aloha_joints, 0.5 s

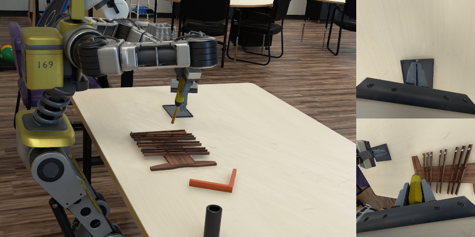R joints 100 31 -99 106 -76 62 71, 416 -12 963, 0 39 -92, 0 -92 -39, 31. L joints 82 38 -103 72 -88 68 -78, 532 238 798, 1 -7 -100, -93 36 -4, 2. Torso joints 386. Base. Camera -263 -1587 1481, 37 86 -34, 93 -37 7
[1.425, 0.662, -1.791, 1.249, -1.531, 1.189, -1.360, 0.01, 1.750, 0.549, -1.733, 1.842, -1.325, 1.076, 1.239, 0.28, 0.386, 0.000, 0.000, 0.000]

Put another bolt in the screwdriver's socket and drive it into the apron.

[1.274, 0.960, -1.649, 1.653, -1.252, 0.940, -1.139, 0.00, 1.586, 0.624, -1.654, 1.824, -1.293, 0.854, 1.089, 0.19, 0.386, 0.000, 0.000, 0.000]
